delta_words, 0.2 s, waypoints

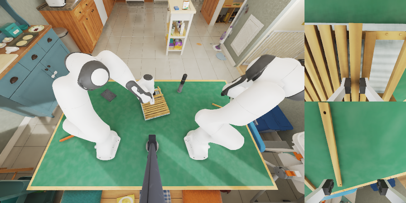R 734 828 480, 8 100 -5, 44 1 90, 80. L -24 830 521, 2 100 0, -29 1 96, 15. Head 0 60. Camera 1656, 0 87 50, 100 0 0

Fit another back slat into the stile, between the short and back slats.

R right 5 down 4 near 1 cw 1 tipright 1 L right 0 tipaway 0 close 4 E500500
